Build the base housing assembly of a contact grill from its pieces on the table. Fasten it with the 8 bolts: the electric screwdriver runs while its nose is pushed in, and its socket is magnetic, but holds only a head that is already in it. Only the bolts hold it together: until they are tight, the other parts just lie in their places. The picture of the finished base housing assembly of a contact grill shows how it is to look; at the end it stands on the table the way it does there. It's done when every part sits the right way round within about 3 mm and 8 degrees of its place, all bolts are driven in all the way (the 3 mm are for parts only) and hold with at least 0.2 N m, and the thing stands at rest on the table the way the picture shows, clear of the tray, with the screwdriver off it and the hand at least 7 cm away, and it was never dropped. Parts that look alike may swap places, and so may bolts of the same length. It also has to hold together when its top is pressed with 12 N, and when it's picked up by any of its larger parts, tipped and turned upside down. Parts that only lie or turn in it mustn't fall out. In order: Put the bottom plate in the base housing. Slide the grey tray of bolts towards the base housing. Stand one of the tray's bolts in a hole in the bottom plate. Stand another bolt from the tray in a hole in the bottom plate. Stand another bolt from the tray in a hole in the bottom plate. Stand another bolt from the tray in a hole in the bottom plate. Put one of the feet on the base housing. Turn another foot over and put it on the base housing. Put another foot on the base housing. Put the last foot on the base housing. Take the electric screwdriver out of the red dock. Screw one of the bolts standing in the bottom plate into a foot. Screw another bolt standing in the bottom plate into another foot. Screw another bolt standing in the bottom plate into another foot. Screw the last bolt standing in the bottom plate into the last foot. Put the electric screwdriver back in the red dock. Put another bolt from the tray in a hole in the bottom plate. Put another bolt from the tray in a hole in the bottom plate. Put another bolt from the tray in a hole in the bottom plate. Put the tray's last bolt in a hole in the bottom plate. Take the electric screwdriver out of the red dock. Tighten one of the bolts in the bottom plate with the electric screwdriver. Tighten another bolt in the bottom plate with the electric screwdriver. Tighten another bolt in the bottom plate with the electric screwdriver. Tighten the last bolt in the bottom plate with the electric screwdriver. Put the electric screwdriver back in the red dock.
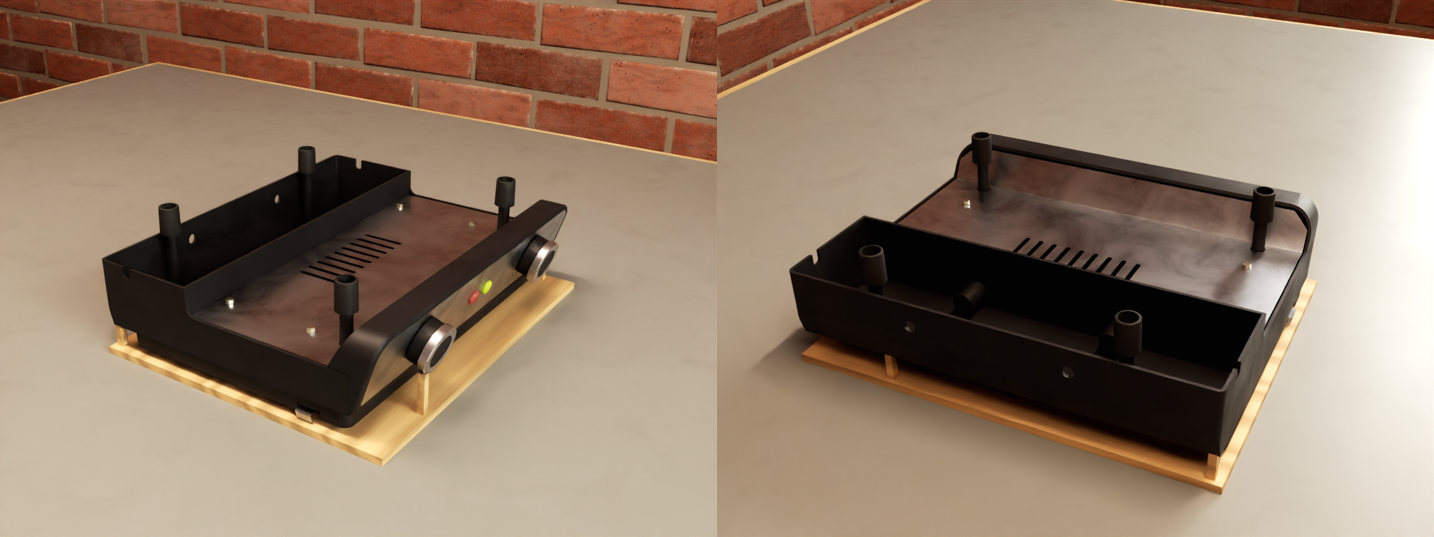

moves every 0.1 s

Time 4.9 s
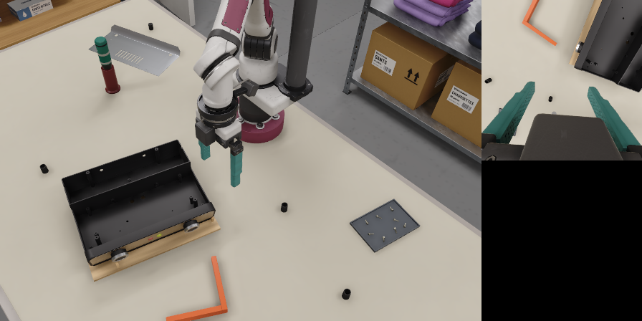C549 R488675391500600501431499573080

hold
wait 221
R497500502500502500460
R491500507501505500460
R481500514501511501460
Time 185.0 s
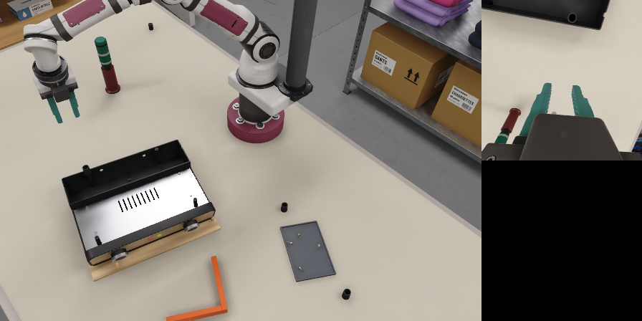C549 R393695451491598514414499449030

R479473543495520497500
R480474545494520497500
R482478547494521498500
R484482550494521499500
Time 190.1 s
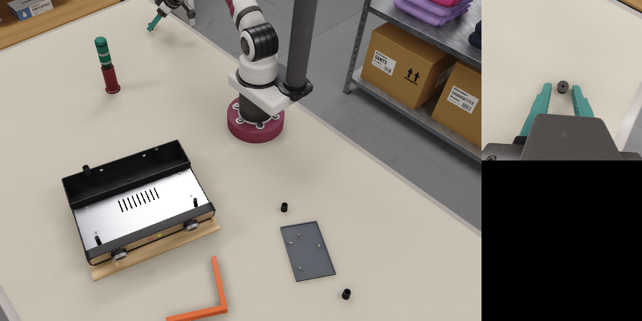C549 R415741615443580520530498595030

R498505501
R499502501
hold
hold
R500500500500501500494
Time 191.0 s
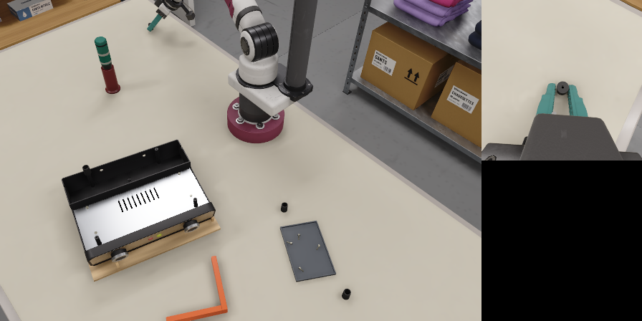C549 R415742615443579520530498595018

R500500500500500500494
hold
hold
R500500500500500500494
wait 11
R500499500
R501493500499503497500
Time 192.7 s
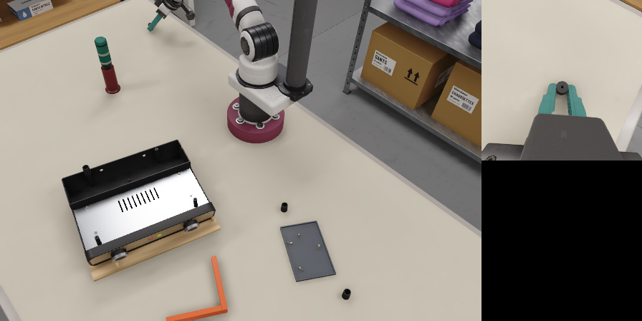C549 R415742615443580520531498595016

R503487498498507493500
R505484491495512489500
R507485482493515486500
R508491473491518484500
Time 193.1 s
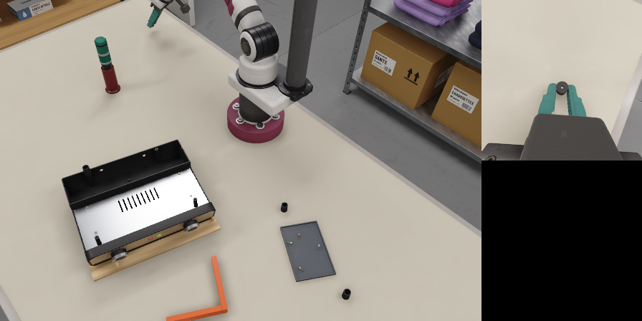C549 R416735611460589523546498589016

R509497467489520483500
R511501462487521482500
R513502458486522482500
R512502456484522484500
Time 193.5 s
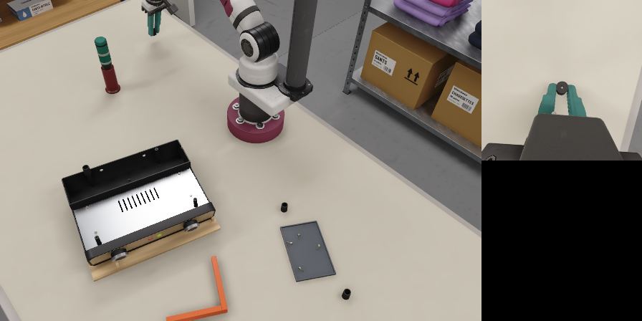C549 R420736596487598514570499571016

R511501455483521485500
R509501453481521487500
R507501451481522488500
R505501449480522489500
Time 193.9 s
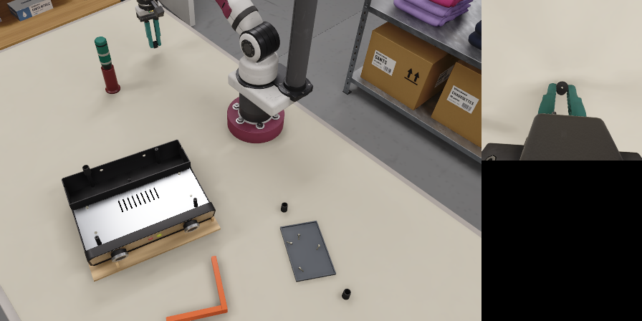C549 R423736578505599491588499547016

R505500449479521491500
R505499450478521493500
R505498449477522495500
R504497449477522496500
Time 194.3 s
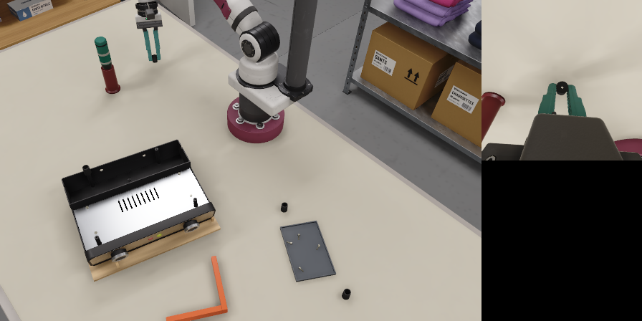C549 R425736559507592461598500519016

R503497449477522498500
R502497450477522500500
R501497451477522501500
R501496455478520503500
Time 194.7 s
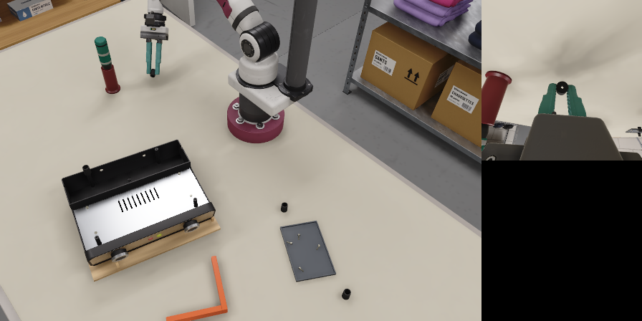C549 R426735539492576436599501488016

R501497460480519504500
R500503471485514503500
R499510482491508502500
R500514491496504501500
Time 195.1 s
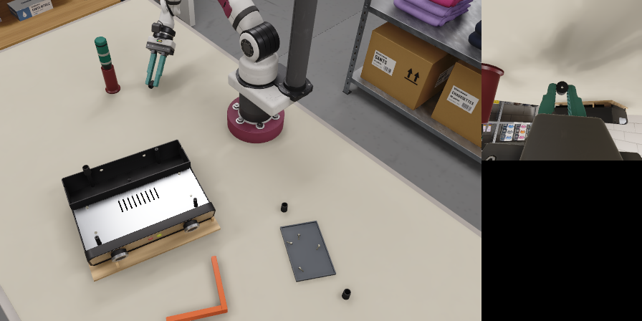C549 R427737530478564426596501472016

R501514497
R501512500
R501510500
R500507499
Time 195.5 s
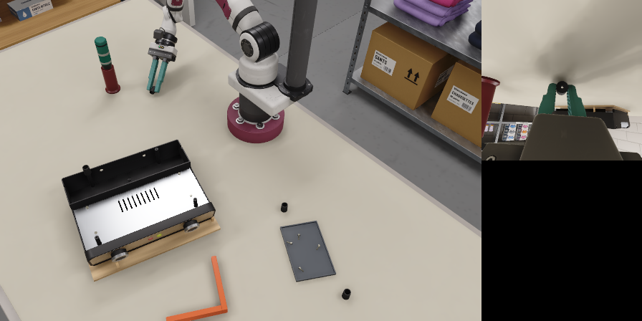C549 R427743529477563426596501471016

hold
R500500500
hold
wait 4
R500500500500500500515
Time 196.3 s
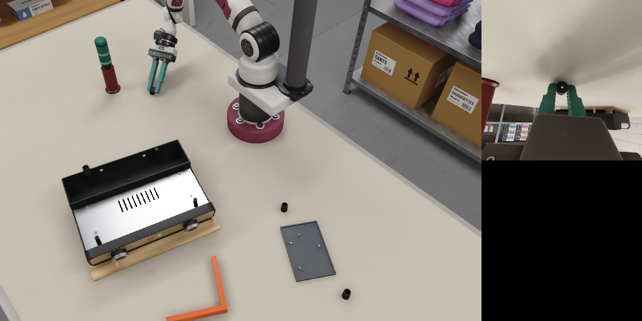C549 R427743529476563426596501471016

R500500500500500500508
hold
hold
R500500500501500500500
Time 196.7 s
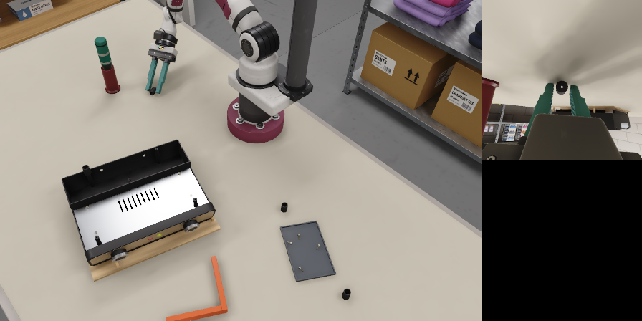C549 R427743529476563426596501471024

R500500500506500498500
R500500500512500496500
R500500501519500494500
R501500500524500492500
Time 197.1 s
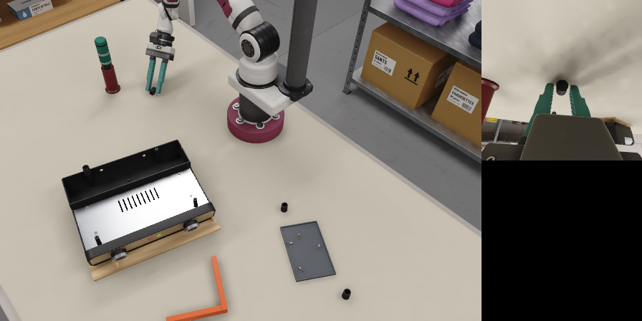C549 R427743529481578440596501471024

R501500500526500491500
R501500501526500490500
R501500502526499490500
R501500501526499491500
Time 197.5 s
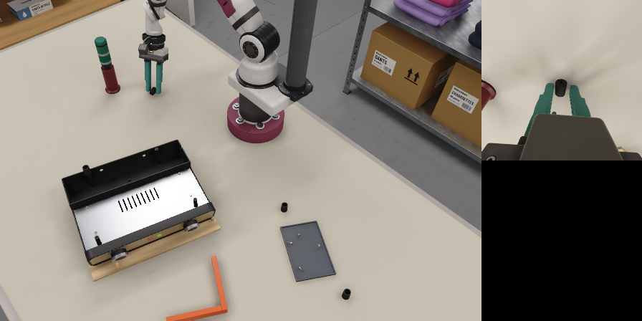C549 R427742529491595469596499471024

R501500501526500491500
R500500501526501491500
R500501501526501491500
R500501501526500491500
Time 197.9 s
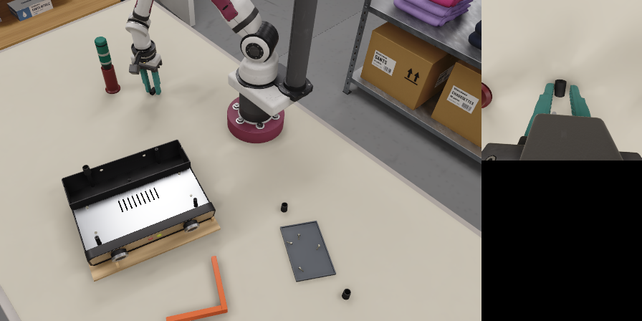C549 R427742528505599509596498471024

R500500502527500492500
R500499502527500492500
R500499502526500492500
R499499503524500493500
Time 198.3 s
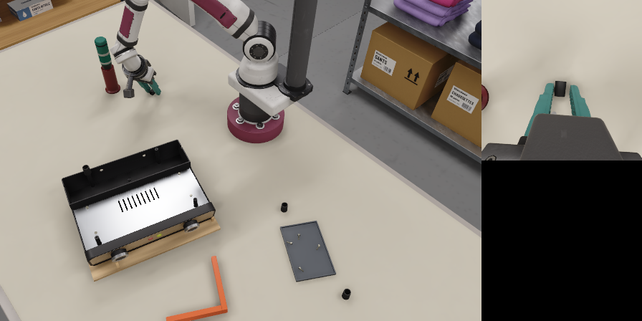C549 R427742528516588544596497471024

R500499502519500495500
R500500501513500496500
hold
R500500500502500499494
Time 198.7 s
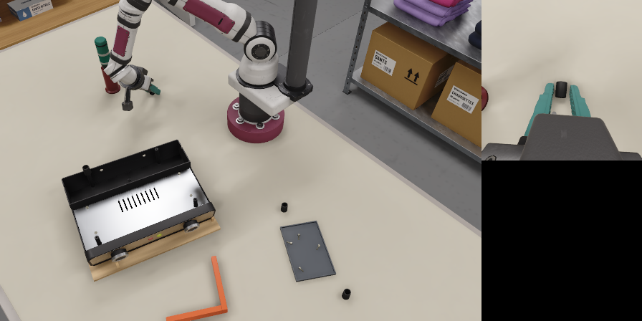C549 R427742528520579557595498470024

hold
R500500500500500500494
R500500500500500500494
hold
hold
R500500500500500500494
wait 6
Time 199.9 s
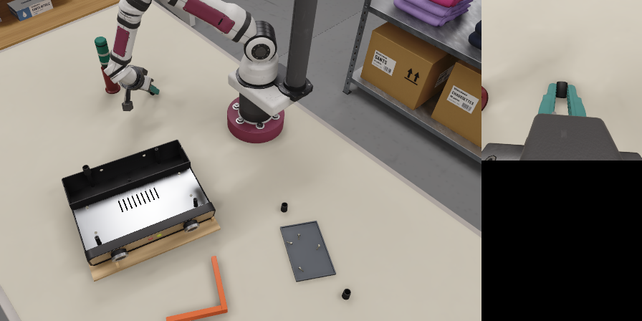C549 R427742528520579558595498470016

R500499500499500500500
R500492498495499502500
R500485494491497503500
R500480486486495504500
